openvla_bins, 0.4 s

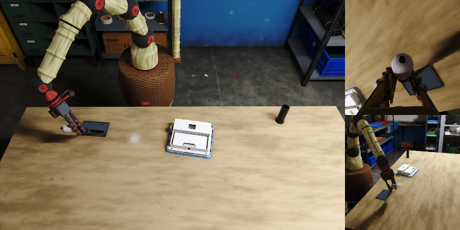R -458 70 1300, 34 70 63, -74 -21 63, 29. Base. Camera 1893, 0 -66 -75

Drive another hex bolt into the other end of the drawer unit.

112 103 158 146 201 203 0 128 128 128
